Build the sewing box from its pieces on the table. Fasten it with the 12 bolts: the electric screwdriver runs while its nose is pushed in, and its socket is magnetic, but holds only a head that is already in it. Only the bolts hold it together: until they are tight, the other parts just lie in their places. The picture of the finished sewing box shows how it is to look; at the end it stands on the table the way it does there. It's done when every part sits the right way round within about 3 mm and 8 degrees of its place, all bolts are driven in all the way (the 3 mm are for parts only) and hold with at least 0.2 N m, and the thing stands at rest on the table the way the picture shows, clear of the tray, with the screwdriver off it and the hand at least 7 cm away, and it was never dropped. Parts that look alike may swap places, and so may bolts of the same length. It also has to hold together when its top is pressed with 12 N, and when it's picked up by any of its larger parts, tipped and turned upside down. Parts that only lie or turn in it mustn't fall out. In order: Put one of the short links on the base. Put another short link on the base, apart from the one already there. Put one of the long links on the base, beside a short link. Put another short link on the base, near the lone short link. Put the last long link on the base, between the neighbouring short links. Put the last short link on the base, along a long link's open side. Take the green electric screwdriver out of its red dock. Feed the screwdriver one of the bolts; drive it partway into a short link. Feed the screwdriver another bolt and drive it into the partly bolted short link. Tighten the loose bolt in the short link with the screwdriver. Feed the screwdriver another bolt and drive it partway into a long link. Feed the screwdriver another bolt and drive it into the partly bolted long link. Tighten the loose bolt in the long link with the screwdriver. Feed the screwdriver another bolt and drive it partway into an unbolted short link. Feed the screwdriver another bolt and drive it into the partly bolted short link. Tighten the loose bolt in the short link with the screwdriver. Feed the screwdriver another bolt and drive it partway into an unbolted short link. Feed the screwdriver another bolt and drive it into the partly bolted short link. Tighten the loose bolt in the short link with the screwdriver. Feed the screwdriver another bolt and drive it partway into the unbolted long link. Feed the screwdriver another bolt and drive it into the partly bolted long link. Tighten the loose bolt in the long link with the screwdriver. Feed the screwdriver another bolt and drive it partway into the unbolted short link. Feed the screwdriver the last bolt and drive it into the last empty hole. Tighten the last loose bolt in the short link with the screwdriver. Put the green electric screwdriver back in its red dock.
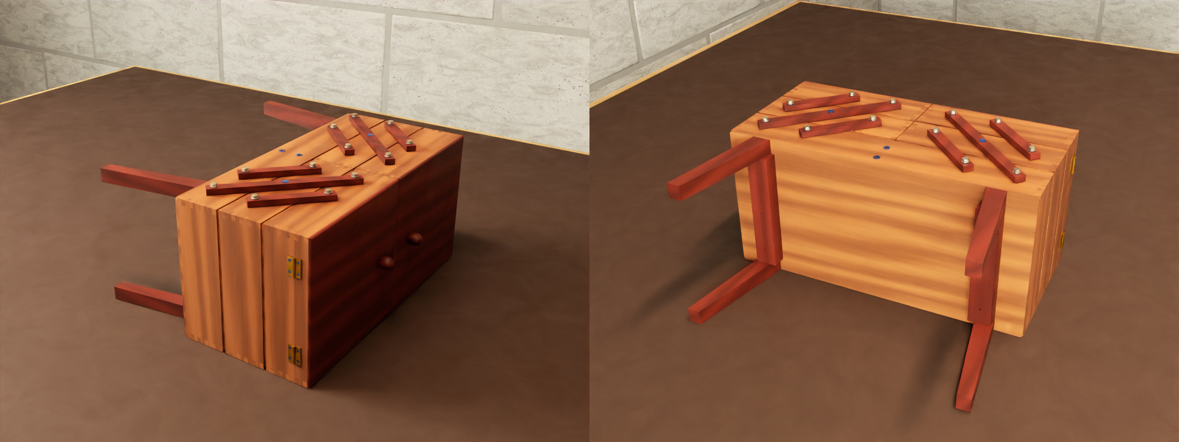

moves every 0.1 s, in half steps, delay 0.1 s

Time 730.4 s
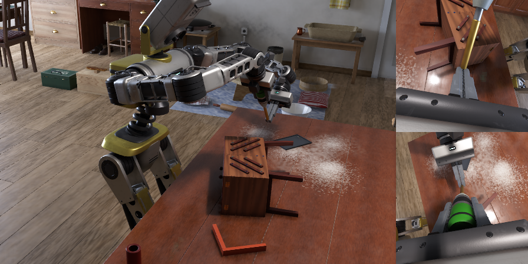C524 R563640648529581551587500450037e498603568 L572670665462566435413500550010e551628760

hold
hold
R498494499
R494488494 L502496504
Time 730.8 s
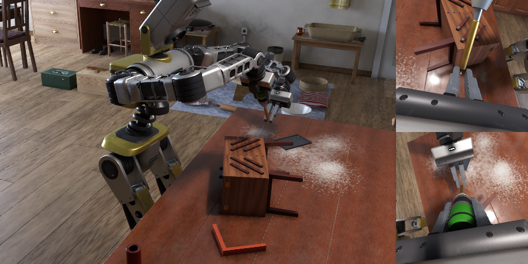C524 R563639648529581550587500450037e497603568 L572670665462565435413500550011e551628760

R490482489499500502500 L507490509
R484480476496500502500 L511488516505498499500
R478480463491500504500 L515492525512492496500
R468484448486500508500e474474482 L520504533522484490500
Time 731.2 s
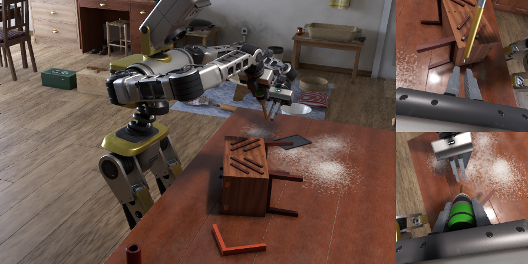C524 R560636643528584547586500450037e494600566 L574668669465569436412499548011e550627761

R461486440484500511500 L525520536535478484500
R461488433482500510500 L527530537544472482500
R461490433482498510500 L528534540549468480500
R461490433481500512500 L524534542551468484500
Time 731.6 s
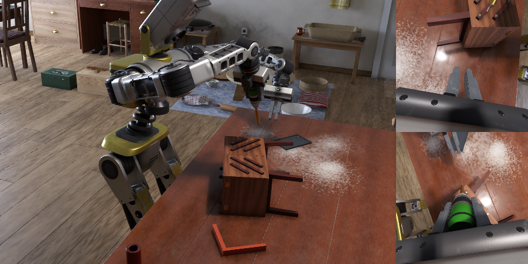C524 R551633629521591536587500450037e488596561 L580673677485589456404499529011e549625762

R461490433481500512500 L522532541551468489500
R463492434479500511500 L521532543550466490500
R464494435479500511500 L520530540548464494500e526498469
R464494435481500512500 L520524537536456498500
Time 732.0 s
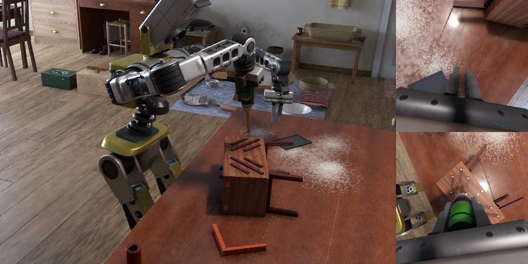C524 R543632615513597522586500450037e482592557 L584680686498599489400499504011e554625757

R463496436481500512500 L521520531523448500500
R462500438481500512500 L520520528512442500500
R463498441482500510500 L522514525504438500500
R465502442482500510500 L521514524500436500500
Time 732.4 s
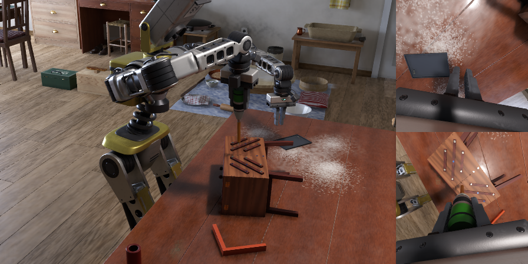C524 R536632602505599509586500450037e476590554 L589684692500600501407500462011e555626755

R473504444485500510500 L522514522498436499500
R487506455489500507500e484502500 L523514523500438500500
R500508472493500503500 L524512522500438500500e498498503
R506508485e502506501 L522512522500436500500
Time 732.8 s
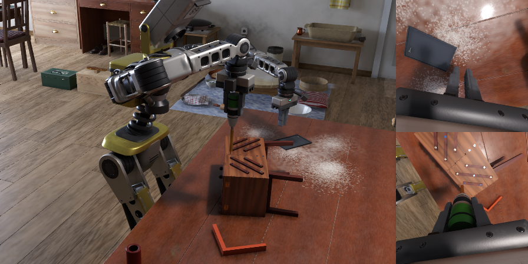C524 R532634592499600500586501450037e473590553 L594687697499600500435500424011e554627757

R507506492 L522512522498434499500e497492505
R505506496 L521518524500434500500
L525512524500436500500
L521516524500438500500
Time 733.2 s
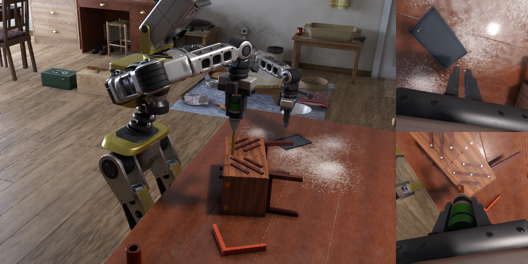C524 R534635591500600500586500450037e473591553 L599690702499600500478500402011e553626757

L518514520500438500500
L518510520500438500500
L520510521500436500500
L522510522501436498500
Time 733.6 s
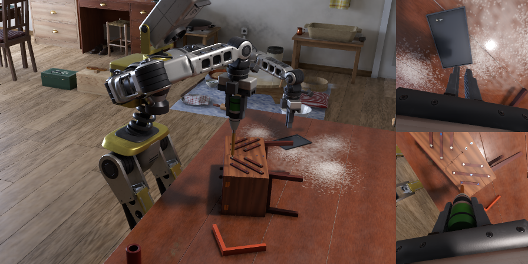C524 R534635591500600500586500450037e473591553 L603693707499600500525500403011e553627758

L522512522501436498500
L521512524500436500500
L521514524500436500500
L522514522500436500500
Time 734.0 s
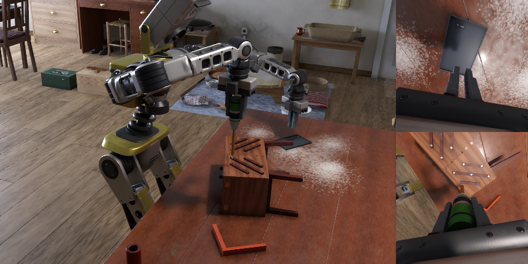C524 R534635591500600500586500450037e473591553 L607696712499600500567500426011e553628757

L520512521500438500500
L520512521500438500500
L520512521501436498500
L522512522501436498500e505496496
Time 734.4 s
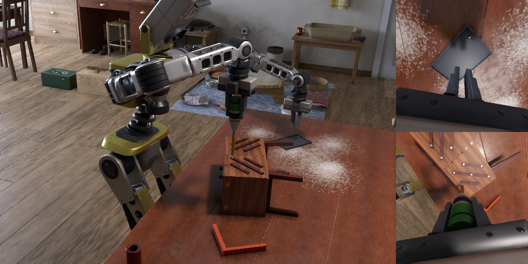C524 R534635591500600500586500450037e473591553 L612698717500600500594500465011e554629756

L522510522500436500500
L523510521498436499500
L520514521500436500500
L519516523500438500500
